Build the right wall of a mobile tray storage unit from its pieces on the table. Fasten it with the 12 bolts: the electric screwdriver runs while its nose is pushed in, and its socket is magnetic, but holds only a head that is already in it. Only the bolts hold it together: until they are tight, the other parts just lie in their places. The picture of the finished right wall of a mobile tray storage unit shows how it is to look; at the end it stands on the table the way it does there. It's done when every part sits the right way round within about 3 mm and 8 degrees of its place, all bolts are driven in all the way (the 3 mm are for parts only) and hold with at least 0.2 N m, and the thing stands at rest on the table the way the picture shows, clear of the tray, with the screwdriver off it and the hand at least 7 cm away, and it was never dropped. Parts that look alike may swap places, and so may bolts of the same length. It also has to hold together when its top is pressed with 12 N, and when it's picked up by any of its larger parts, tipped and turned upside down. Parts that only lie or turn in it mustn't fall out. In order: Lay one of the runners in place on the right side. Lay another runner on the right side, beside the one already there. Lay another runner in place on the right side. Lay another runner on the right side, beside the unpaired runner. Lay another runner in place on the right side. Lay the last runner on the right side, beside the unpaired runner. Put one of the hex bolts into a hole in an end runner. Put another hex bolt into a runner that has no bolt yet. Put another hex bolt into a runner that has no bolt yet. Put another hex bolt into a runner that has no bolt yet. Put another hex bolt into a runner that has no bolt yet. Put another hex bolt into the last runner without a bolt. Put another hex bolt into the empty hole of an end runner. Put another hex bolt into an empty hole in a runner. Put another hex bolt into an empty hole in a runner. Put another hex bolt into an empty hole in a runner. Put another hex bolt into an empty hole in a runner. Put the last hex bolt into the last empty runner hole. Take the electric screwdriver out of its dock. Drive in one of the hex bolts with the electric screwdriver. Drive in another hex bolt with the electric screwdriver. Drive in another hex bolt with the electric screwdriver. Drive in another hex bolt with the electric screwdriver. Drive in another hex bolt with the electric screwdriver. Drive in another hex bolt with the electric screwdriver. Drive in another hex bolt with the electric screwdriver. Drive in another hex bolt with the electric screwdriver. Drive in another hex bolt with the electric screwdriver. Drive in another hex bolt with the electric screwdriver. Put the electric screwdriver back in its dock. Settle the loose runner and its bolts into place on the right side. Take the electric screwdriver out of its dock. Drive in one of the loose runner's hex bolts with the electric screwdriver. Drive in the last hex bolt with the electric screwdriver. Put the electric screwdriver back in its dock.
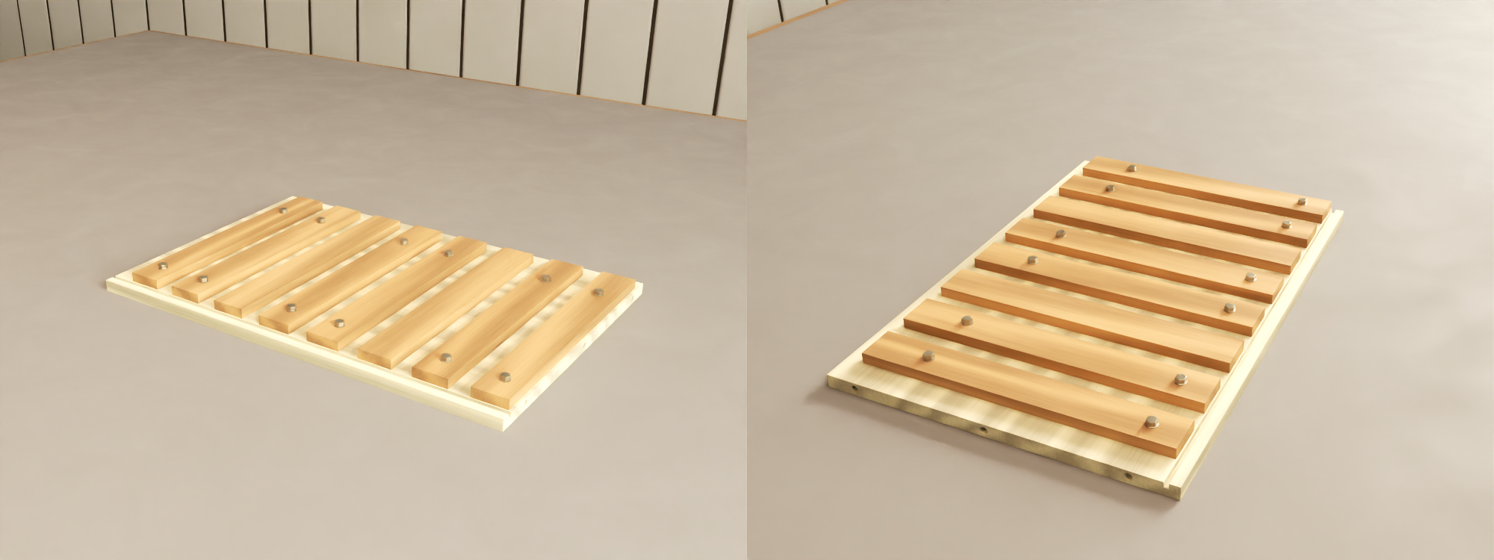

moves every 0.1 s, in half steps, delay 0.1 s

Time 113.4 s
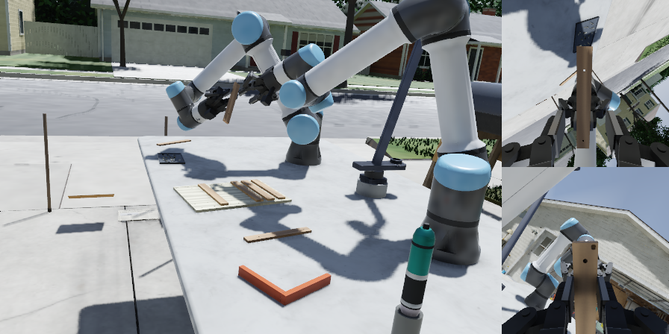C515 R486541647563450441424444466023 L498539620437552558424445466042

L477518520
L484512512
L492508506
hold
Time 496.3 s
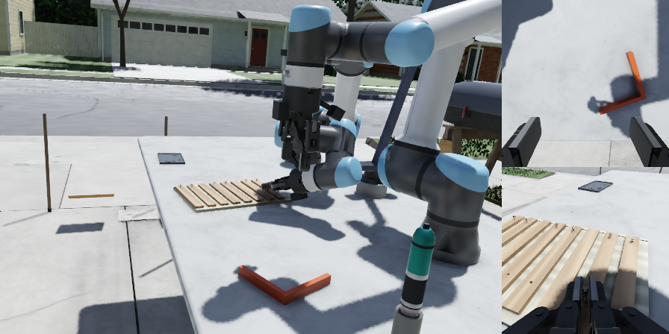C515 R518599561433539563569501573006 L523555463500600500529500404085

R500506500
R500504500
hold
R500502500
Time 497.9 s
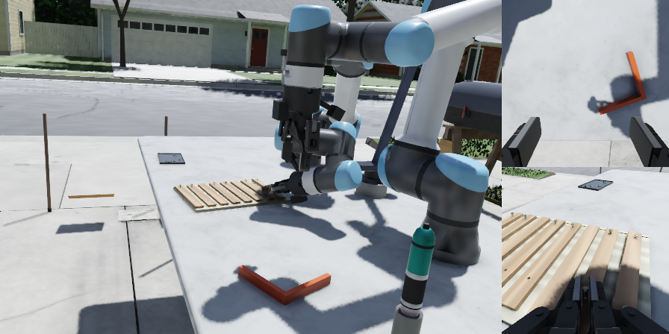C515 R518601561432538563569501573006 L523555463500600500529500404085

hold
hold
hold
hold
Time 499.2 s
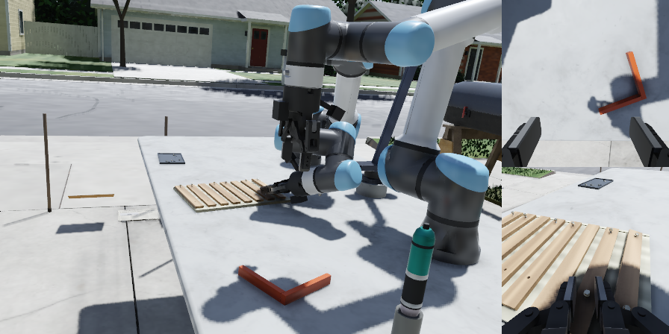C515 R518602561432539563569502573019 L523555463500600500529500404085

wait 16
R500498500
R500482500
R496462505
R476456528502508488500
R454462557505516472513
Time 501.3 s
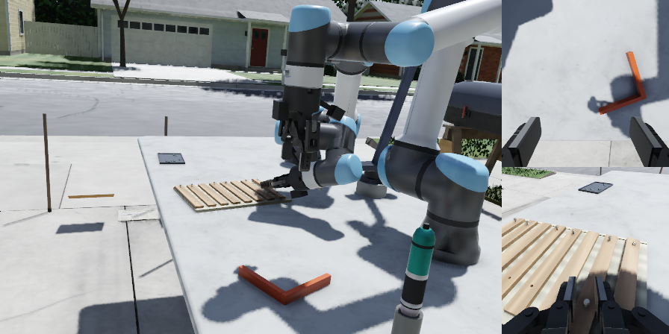C515 R518596562433539563569501573019 L523555463500600500529500404085

R440472575506520462500
R438480581503520459500 L500500500
R435486584498520460500
R435488584496518459500
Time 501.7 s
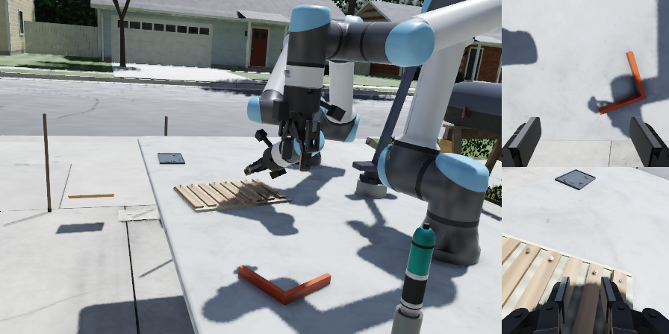C515 R505591579456553572576478562032 L523555463500600500529500404085

R435488584494514460500
R438488583489512461500
R435492584485510462500
R433494584482508465500
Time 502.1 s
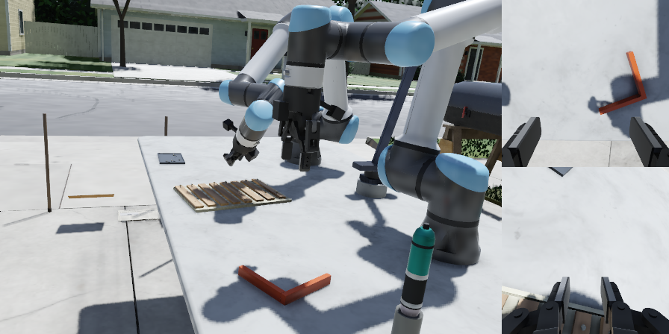C515 R491589597483567572572459556032 L523555463500600500529500404085

R434496580479504468500
R434498582476502471500
R433500585473500474500
R433502584472498476500
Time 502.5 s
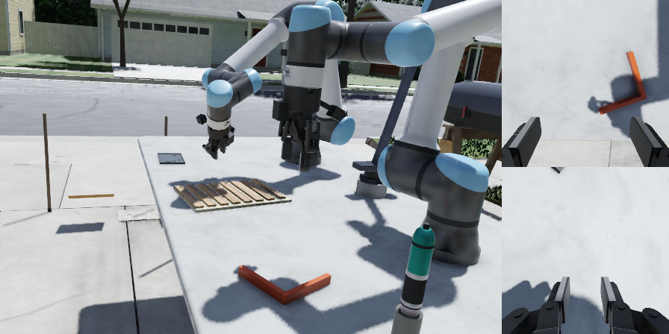C515 R476588615503580560563452561032 L523555463500600500529500404085

R433502584471496480500
R433504584471494484500
R432506581470492490500
R432510581469490492500
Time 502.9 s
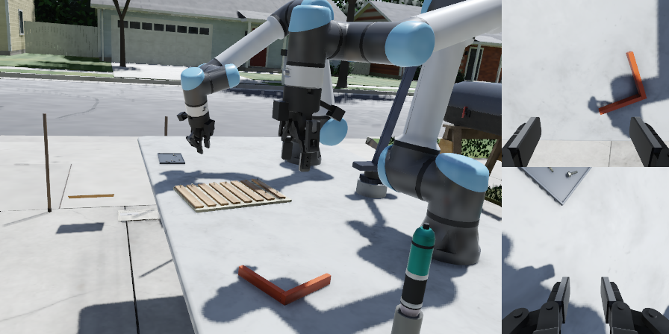C515 R462589634514590541555458573032 L523555463500600500529500404085

R429510582470490497500
R431512583470488501500
R432512581473486506500
R432514581474486508500
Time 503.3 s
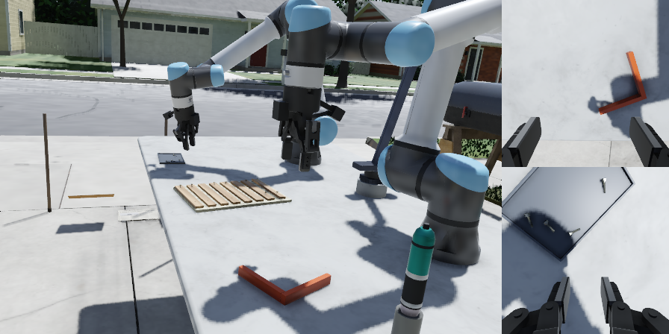C515 R447592652514597521547475585032 L523555463500600500529500404085

R432516579475484511500
R439516571479484514500
R449518559483488513500
R462522547488490511500
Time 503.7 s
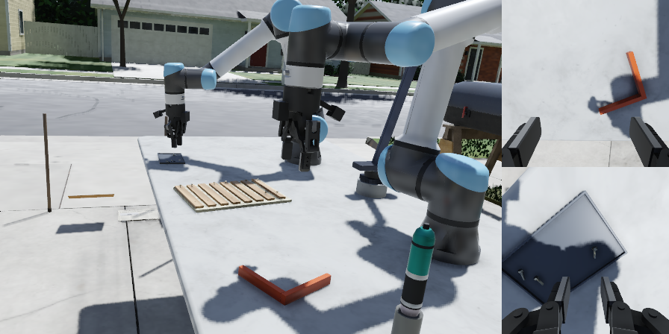C515 R433595668505600504538494592032 L523555463500600500529500404085

R479528525494494506500
R493532508
R500524500
R501516498
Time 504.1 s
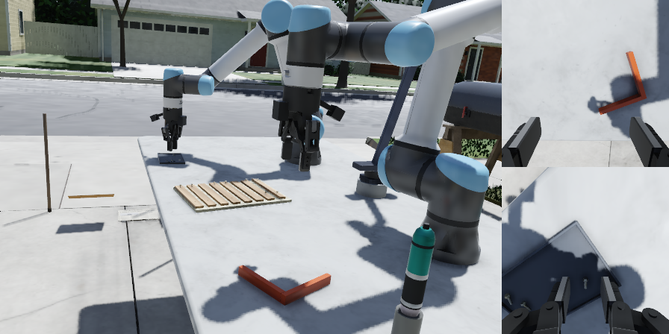C515 R429601673502600500535500594032 L523555463500600500529500404085

hold
R500502500
hold
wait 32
R500500500500500500479
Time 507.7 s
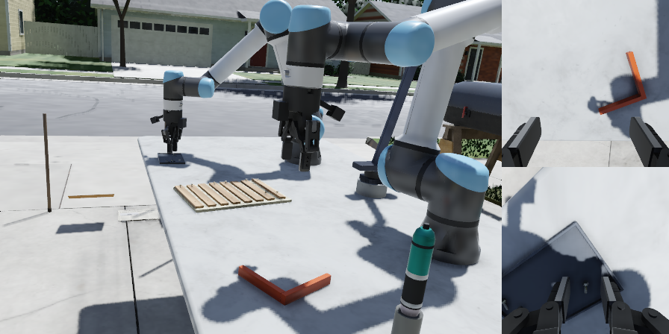C515 R429602673501600500535499594032 L523555463500600500529500404085

hold
R500500500499498502500
R500502500
R500506500
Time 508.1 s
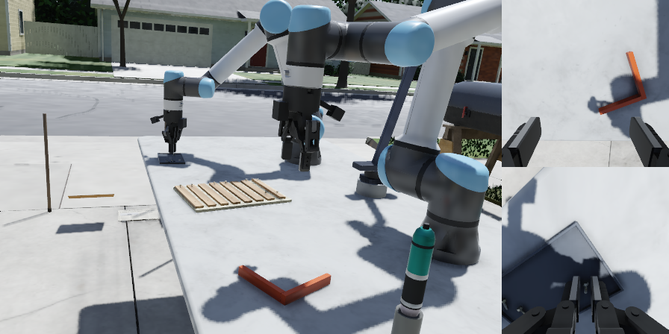C515 R429602673500600500534500594011 L523555463500600500529500404085

R500510500
R500510500
R500510500
R501508498
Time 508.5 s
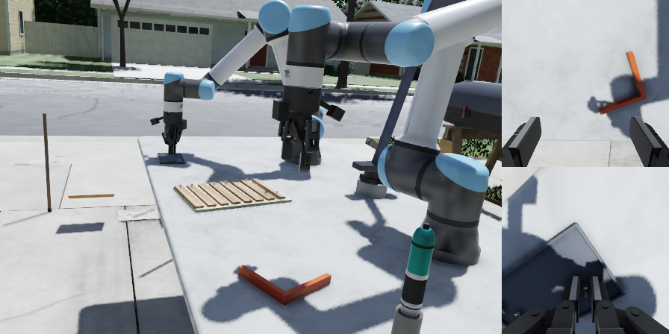C515 R429604673500600500534500594011 L523555463500600500529500404085

R501506498
R500504500
hold
R500502500
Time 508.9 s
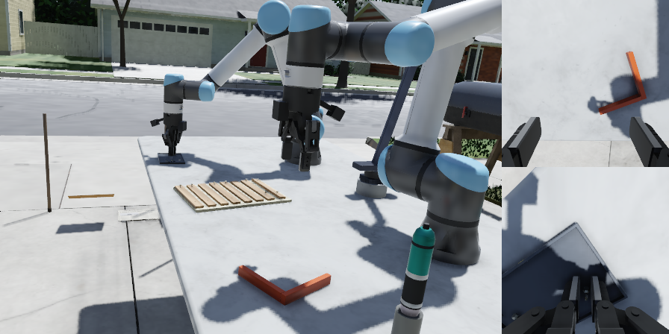C515 R429605673500600500534500594011 L523555463500600500529500404085

R500502500
R500502500502500501489
R500502500
R500502500500500500500
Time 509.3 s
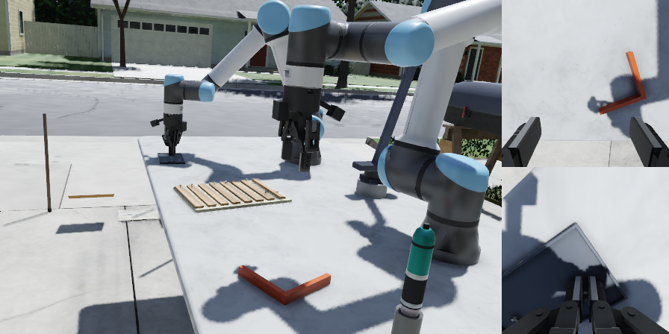C515 R429606673500600501534499594006 L523555463500600500529500404085

hold
hold
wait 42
R500496500
R500478500
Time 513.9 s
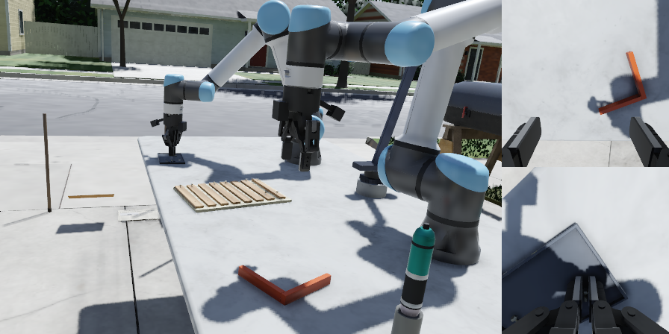C515 R429606673500600500534500594006 L523555463500600500529500404085

R507460492503502499500
R524454466509508492500
R539458437516512488500
R550468422523514488500
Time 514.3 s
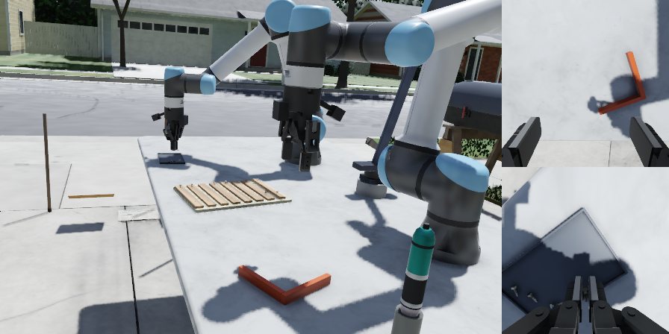C515 R432598668503600505538495592006 L523555463500600500529500404085

R555476413525516489500 L500500500
R556480411526516490500
R556482411530514493500
R555482413530512497500
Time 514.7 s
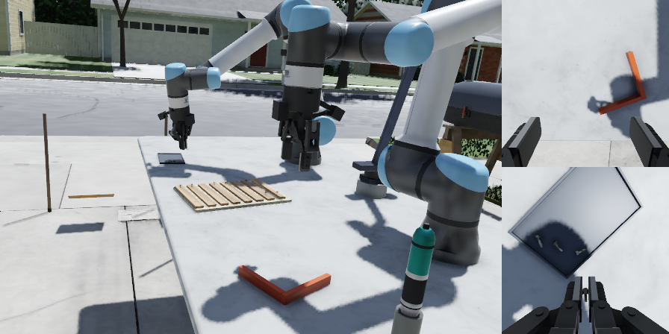C515 R444592649511597523547475585006 L523555463500600500529500404085

R555486415528512503500
R556488411530510505500
R554490410530508510500
R554492412529506514500
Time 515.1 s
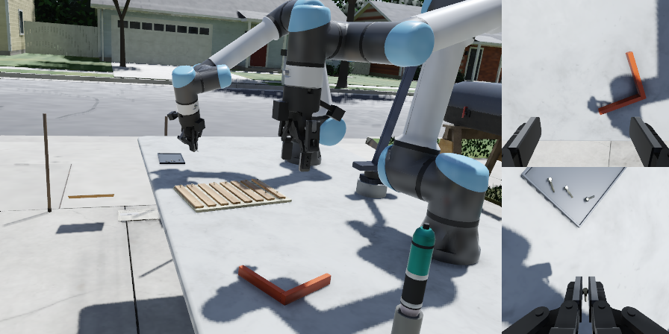C515 R456589630510590543554458573006 L523555463500600500529500404085

R554494412529504516500
R554494410527504519500
R554494412526502523500
R554498410525500527500
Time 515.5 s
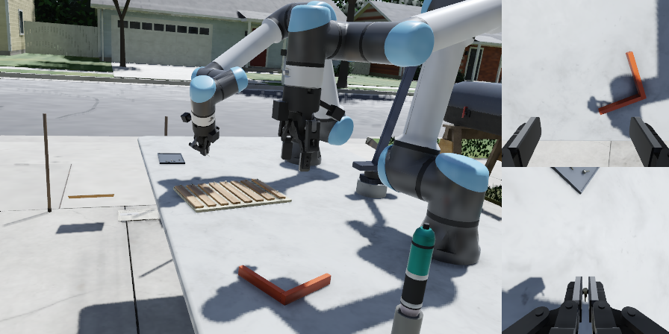C515 R467587611500579561563453562006 L523555463500600500529500404085

R554502410522496530500
R554502410519494533500
R554504410516492535500
R552506412514490536500
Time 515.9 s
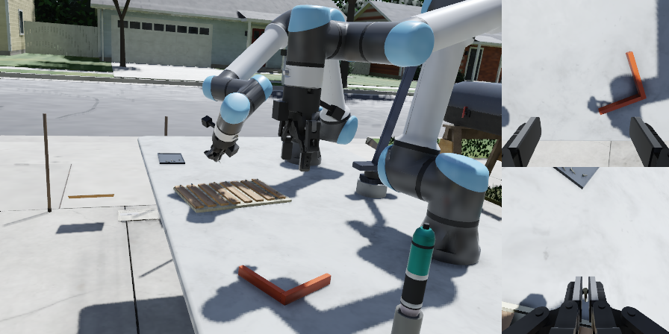C515 R479587591480566572572460557006 L523555463500600500529500404085

R552506412511488539500
R552508412506486540500
R552510412504484539500
R548512417500482538500
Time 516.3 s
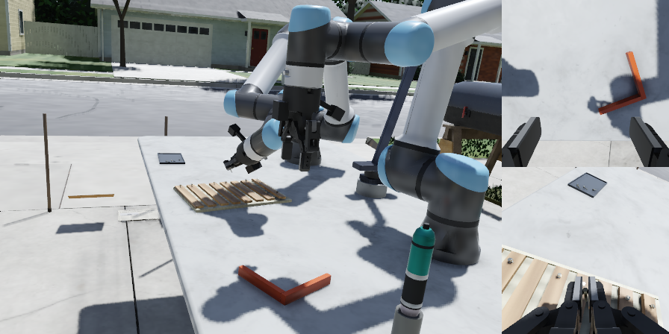C515 R490589571455552573575478562006 L523555463500600500529500404085

R544514422497482535500
R538516434497484528500
R527518450497488522500
R516524471498492512500
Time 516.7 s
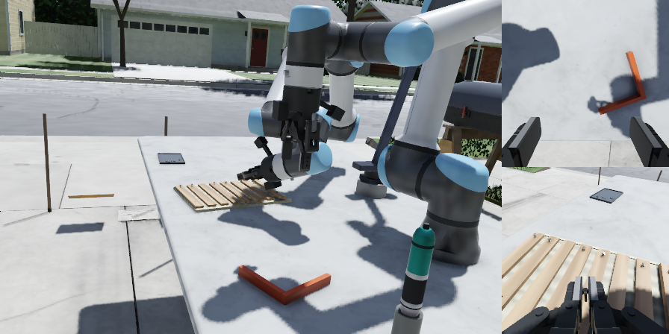C515 R500592555435540565570496571006 L523555463500600500529500404085

R506528489500496506500
R501524498
R500518500
R500512500
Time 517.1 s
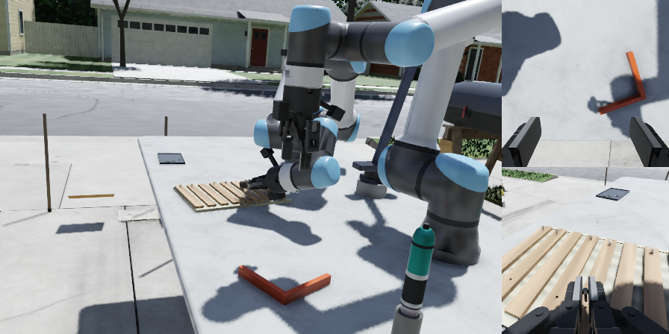C515 R501597553432537563568500573006 L523555463500600500529500404085

R499508502
R500504500
R500504500
hold
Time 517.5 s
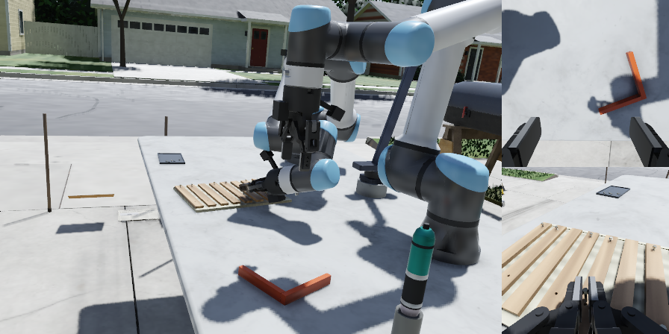C515 R501598553432537563568500573006 L523555463500600500529500404085

hold
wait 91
R500500500502500501500
R501500498503500503500
R501504498
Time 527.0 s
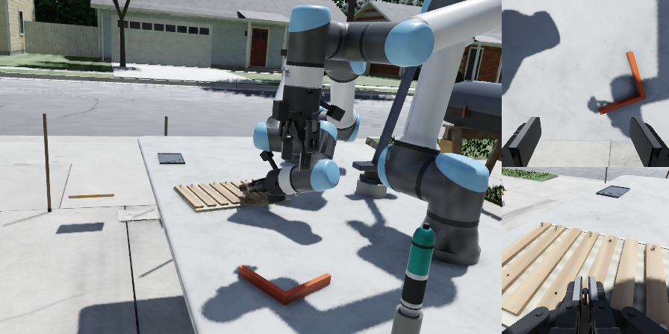C515 R501599553432537563568500573006 L523555463500600500529500404085

R500506500
R498506499
R498504499
R500504500
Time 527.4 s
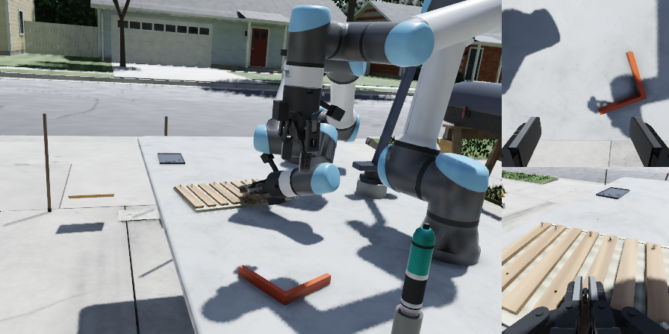C515 R501600553431535564568500573006 L523555463500600500529500404085

hold
R500504500
R500504500
R500504500
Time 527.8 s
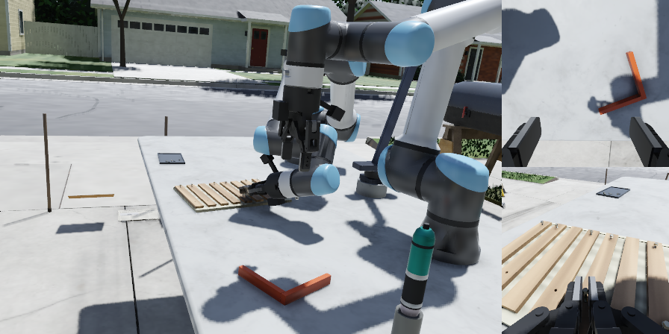C515 R501600553431535564568500573006 L523555463500600500529500404085

hold
R500502500
hold
hold
